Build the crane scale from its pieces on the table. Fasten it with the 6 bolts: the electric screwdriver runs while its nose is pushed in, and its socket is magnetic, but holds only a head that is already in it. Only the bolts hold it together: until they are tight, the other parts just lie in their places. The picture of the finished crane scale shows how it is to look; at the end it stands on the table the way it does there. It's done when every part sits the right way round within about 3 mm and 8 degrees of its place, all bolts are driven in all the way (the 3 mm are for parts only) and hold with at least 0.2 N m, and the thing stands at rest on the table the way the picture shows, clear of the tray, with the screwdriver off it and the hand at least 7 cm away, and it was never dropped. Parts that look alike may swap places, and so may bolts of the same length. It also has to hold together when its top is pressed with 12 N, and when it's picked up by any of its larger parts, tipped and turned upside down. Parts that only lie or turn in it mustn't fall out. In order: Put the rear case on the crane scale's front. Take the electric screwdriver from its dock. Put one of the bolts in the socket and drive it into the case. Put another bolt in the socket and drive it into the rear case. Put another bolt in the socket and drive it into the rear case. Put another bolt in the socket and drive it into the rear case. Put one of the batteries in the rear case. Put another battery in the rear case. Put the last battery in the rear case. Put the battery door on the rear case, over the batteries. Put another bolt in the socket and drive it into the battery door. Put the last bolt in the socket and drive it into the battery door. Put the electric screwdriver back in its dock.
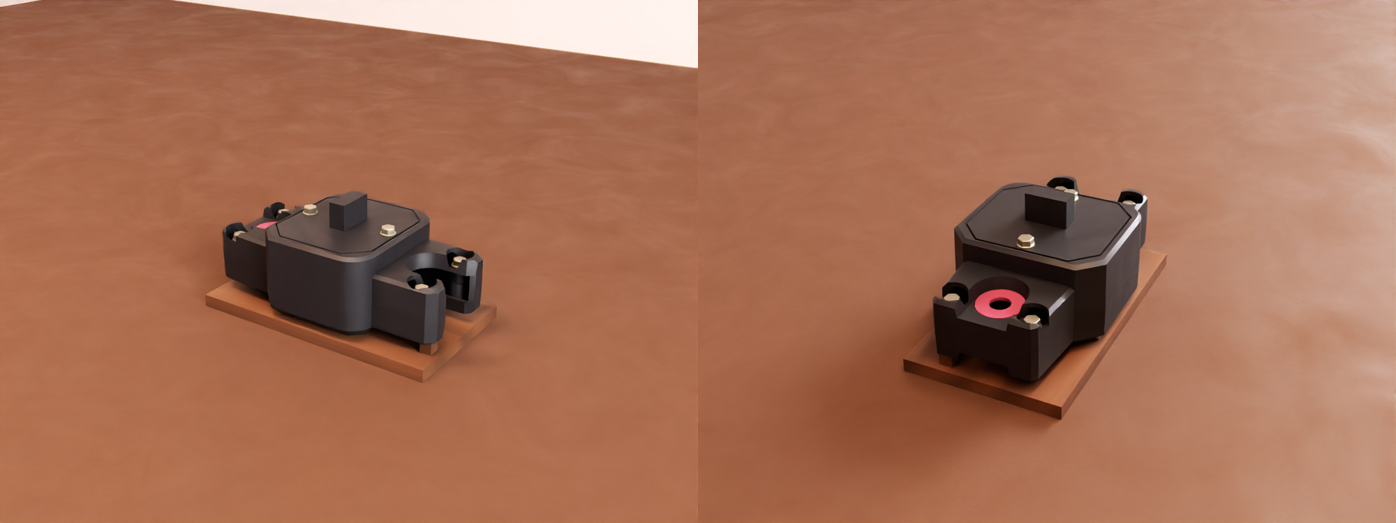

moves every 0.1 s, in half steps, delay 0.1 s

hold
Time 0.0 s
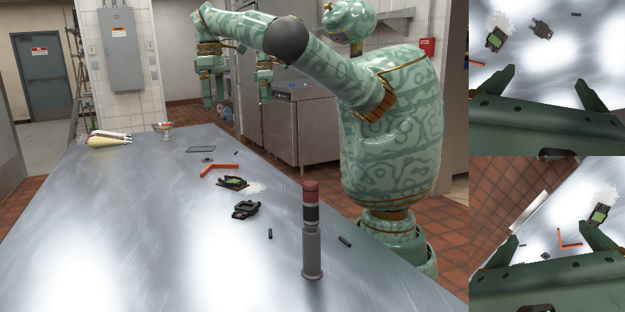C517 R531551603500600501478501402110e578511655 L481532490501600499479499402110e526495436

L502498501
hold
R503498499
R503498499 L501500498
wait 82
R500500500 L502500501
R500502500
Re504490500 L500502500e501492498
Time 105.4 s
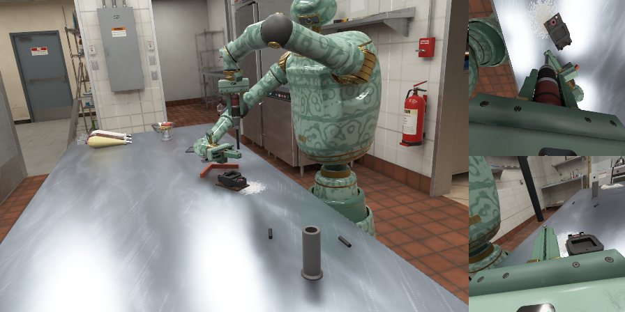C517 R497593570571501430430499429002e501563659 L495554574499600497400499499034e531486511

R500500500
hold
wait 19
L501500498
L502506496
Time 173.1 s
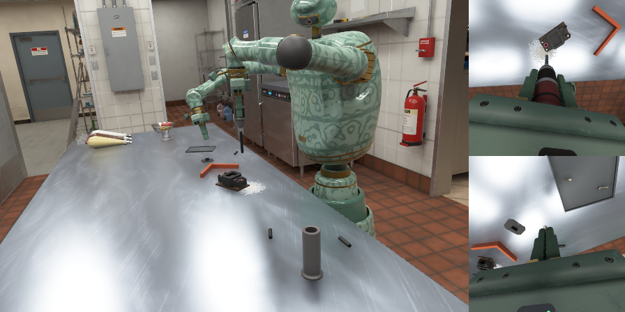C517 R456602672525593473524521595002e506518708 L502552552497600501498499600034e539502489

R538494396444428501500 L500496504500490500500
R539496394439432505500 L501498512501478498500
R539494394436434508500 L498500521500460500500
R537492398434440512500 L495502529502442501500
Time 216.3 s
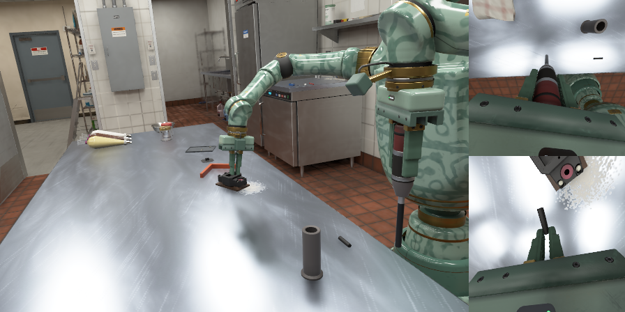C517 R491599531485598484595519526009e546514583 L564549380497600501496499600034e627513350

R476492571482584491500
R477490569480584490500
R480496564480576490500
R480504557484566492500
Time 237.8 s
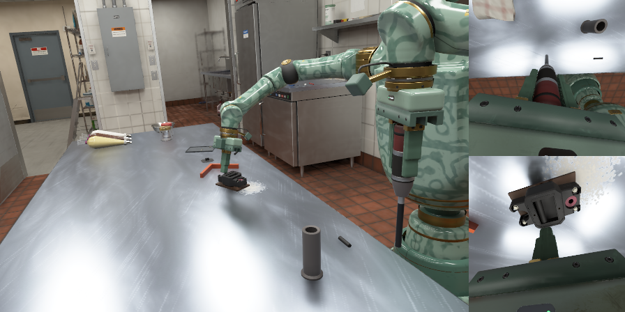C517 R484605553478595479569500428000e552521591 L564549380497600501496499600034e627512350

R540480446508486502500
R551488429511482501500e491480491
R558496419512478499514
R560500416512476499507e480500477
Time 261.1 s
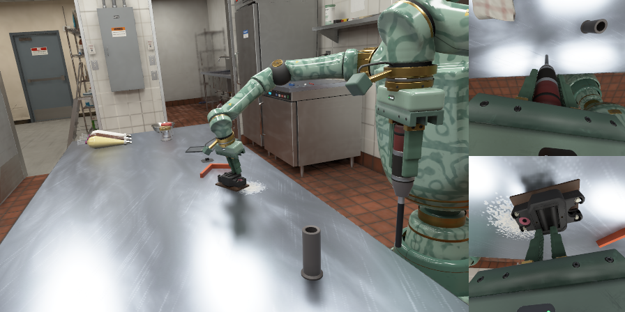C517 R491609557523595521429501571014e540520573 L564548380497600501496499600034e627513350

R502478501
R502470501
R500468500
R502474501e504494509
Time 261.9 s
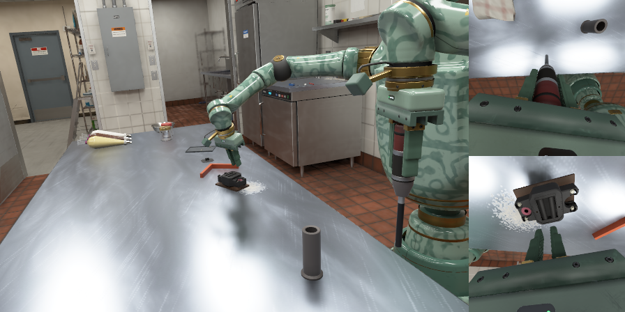C517 R492601557523595521429501570014e541516575 L564548380497600501496499600034e627512350

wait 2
B500499500
B501494500
B502486500
B503477500
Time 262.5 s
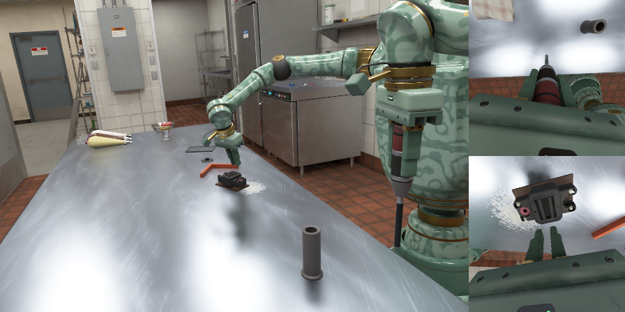C517 R491601558522595521429501570014e541516576 L563549381497600501496499600034e626512351

B504469500
B504461500
B505453500
B507446501
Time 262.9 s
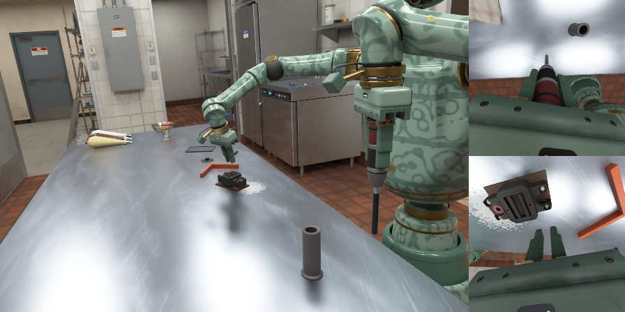C517 R485601571523595521429501570014e536516587 L557549394497600501496499600034e621512362

B507442501
R499500502 B507437500
B508434500
B509431500
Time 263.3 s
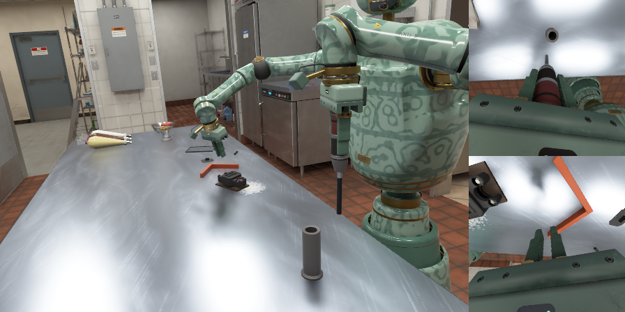C517 R473601597522595521429501570014e523516616 L546548420497600501496499600034e609512391

B509431500
B508431501
B508434501
B508436500
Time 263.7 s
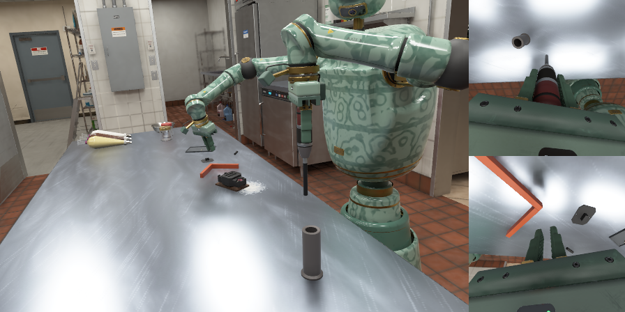C517 R463601620523595521429502570014e514516635 L535549443498600501496499600034e600512410

B507441500
B506446500
B506452500
B505460500
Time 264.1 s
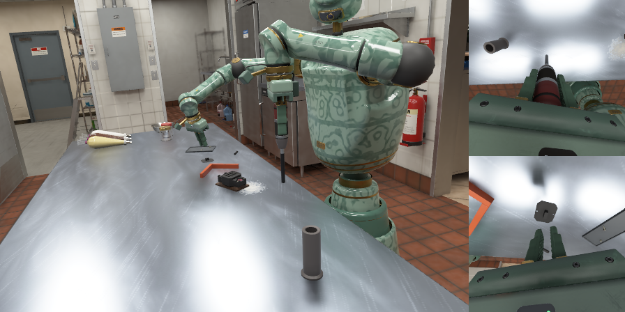C517 R452601645523595521429502570014e501516663 L525548468497600501496499600034e588512438

B504468500
R502496496500500500500 B503476500
B502485500
hold
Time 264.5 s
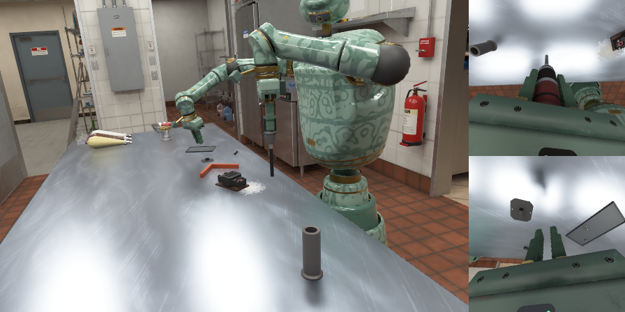C517 R447601654523595520429502570014e497516671 L520548477498600500496499600034e584512446

hold
hold
R502500501
hold
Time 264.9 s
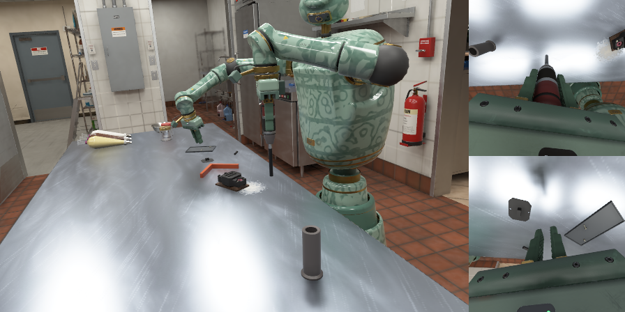C517 R447601654523595521429502570014e497516672 L520549477497600501496499600034e583512448

hold
hold
hold
hold
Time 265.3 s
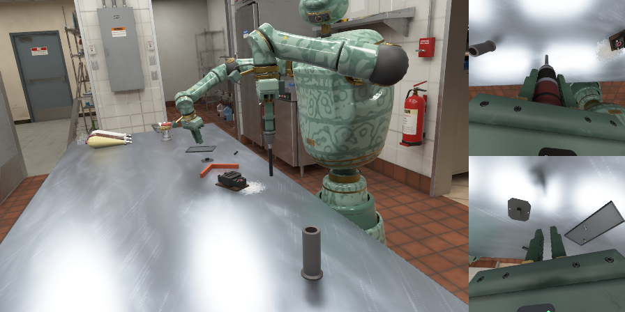C517 R447601654523595521429502570014e497516672 L520548477497600501496499600034e583512448

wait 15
R504500502
R512500504497496501500
R524500510492492503500
R541500516487486504500
R560500523481482506505
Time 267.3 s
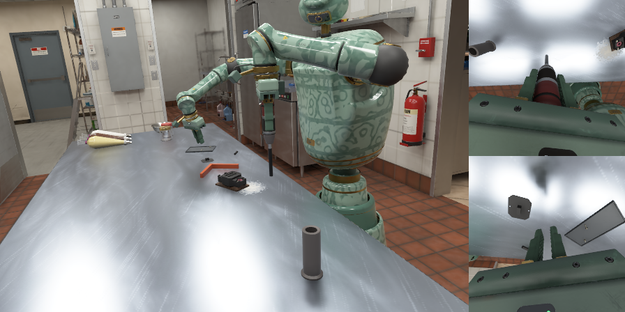C517 R451602655521596518426503567014e501515680 L520549477497600501496499600034e583512448

R574500526475478510500
R584502528472474511507
R589504528471470513500
R589506528473470513504
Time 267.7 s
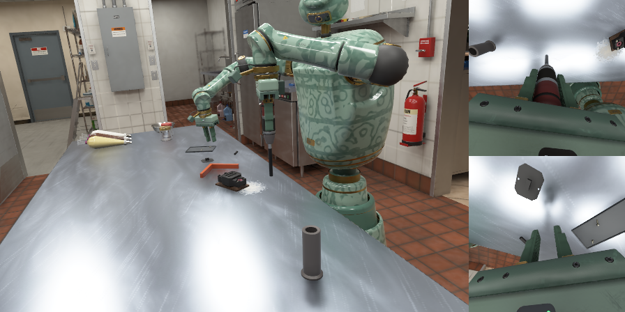C517 R464602660513599506417507555026e514515696 L520549477497600501496499600034e583512448

R588510530475472514500
R584518528477474515500
R572530525479478514500
R559540520483482512500
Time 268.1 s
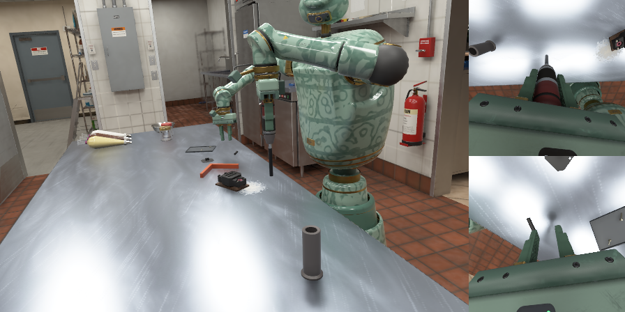C517 R482603665502599490407505535030e538520711 L520548477497600501496499600034e583512448

R539542515489488508500
R524538510496492504500e510496503
R511530505497496501500
R505520503
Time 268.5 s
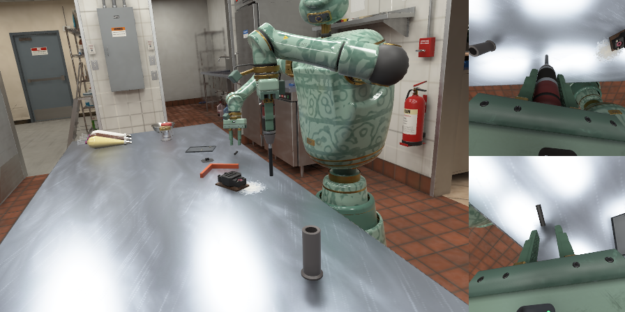C517 R491611668496598481403501525030e549521714 L520548477497600501496499600034e583512448

hold
hold
hold
R500500500
hold
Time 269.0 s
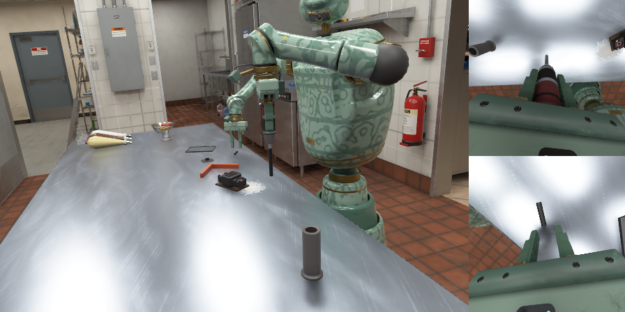C517 R492614668497598480403502525030e547521714 L520548477497600501496499600034e583512448

hold
hold
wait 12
R501500498502500501503
R502502496507500499500
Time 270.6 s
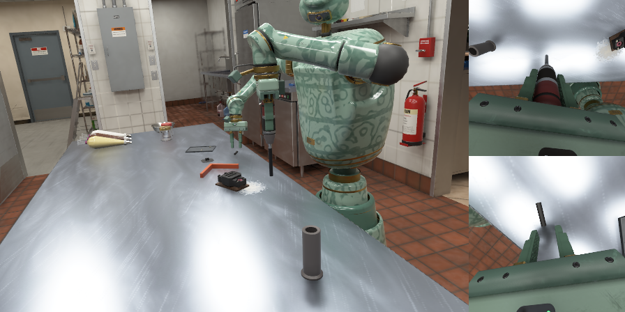C517 R492614668497598481403502525030e547521714 L520548477497600501496499600034e583512448

R502506496513500497490
R503512495519500494500
R502516492523500494497
R502516492522500495500e457506483
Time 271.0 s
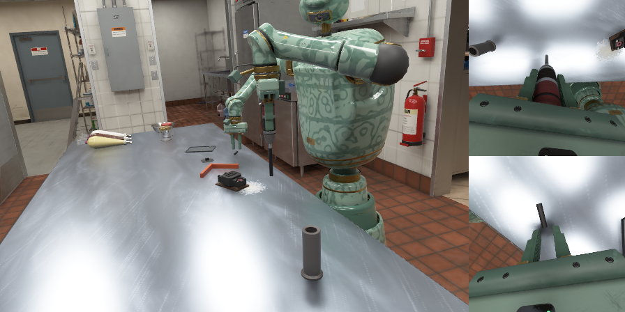C517 R492616667500600491403502525020e543520713 L520548477497600501496499600034e583512448

R501514494517500497500
R502512496
R503506499503500499500
hold
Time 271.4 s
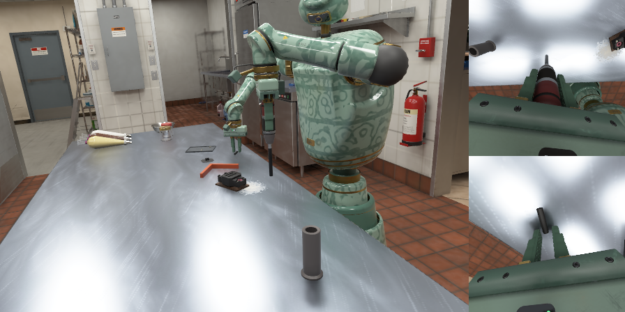C517 R492620666502600501403501525020e535521710 L520548477497600501496499600034e583512448

R502500501
R500500500500500500480
hold
hold
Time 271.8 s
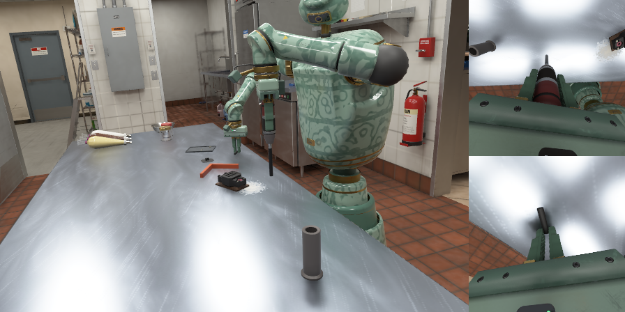C517 R492620666502600501403501525009e535521710 L520548477497600501496499600034e583512448

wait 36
R502492501
R501482498
R502468492500502500500
R502456483501504498500
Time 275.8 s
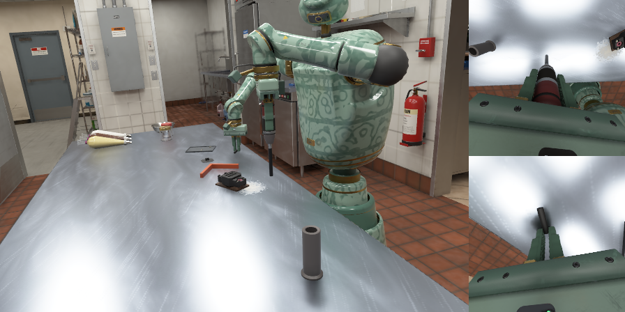C517 R492617666502600501403501525009e536521710 L520548477497600501496499600034e583512448

R501444462502506496500
R501440445504508496500
R500446424504510496500
R500458411504512496500
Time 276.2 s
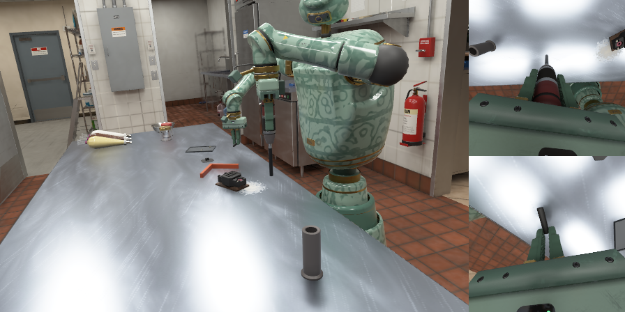C517 R492606657504600503405503530009e535520710 L520548477497600501496499600034e583512448

R502472403504512496500e419500451
R502482398505514494500
R502490398505514494500
R501494395506514496500
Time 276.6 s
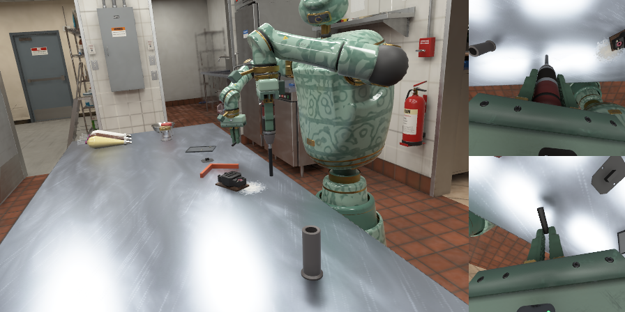C517 R492601637508599507408505539009e519520700 L520548477497600501496499600034e583513448

R503496394506514496500
R502496394504516496500
R499494394504516496500
R501494395506514496500
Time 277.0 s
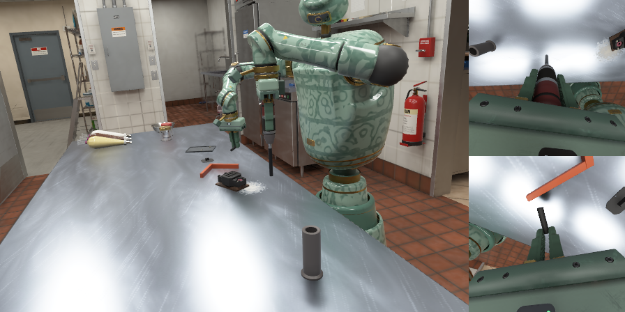C517 R492600615512599511413505550009e502521681 L520548477497600501496499600034e583513448

R501492395506514496500
R502492394506514496500
R500492393506514496500
R500494393506514496500
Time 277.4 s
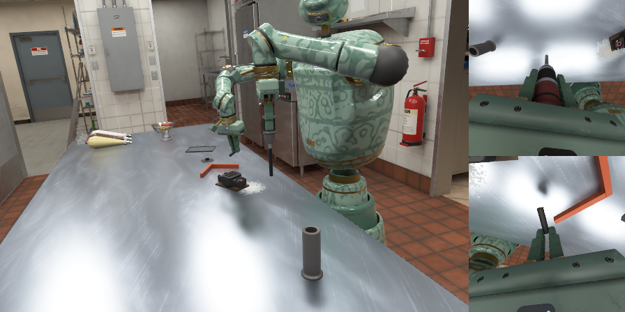C517 R492599593517597515419505559009e492524658 L520548477497600501496499600034e583513448

R501492395506514496500
R502490398507514499500
R502496407507514499500
R501504418505512498500
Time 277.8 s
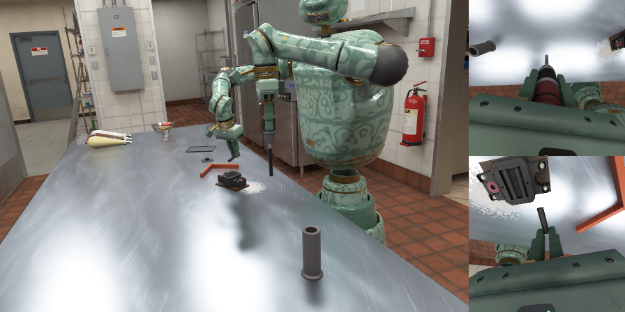C517 R492598571521596519426503567009e490525635 L520548477497600501496499600034e583513448

R501516440503508499500
R499524462502504501500
R499526484
R497520496
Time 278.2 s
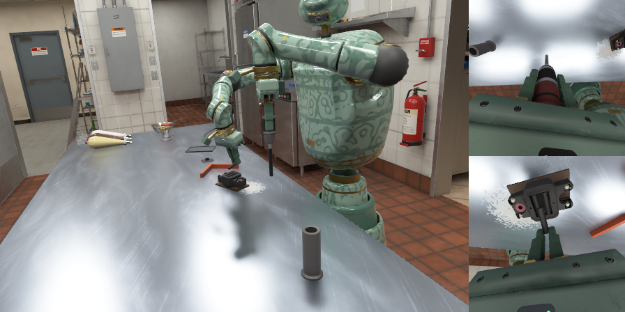C517 R492601560523595521429502571009e492528619 L520548477497600501496499600034e583513448

R499512502
hold
hold
R500498500500502500500
hold
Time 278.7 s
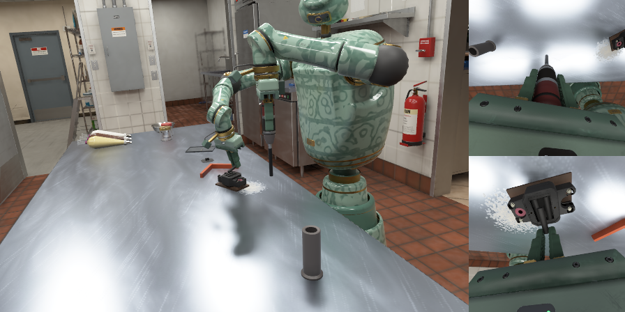C517 R491604560523595520429502571009e493530618 L520548477497600501496499600034e583513448

hold
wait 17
R500504500
R496508498
R495514497500502500500
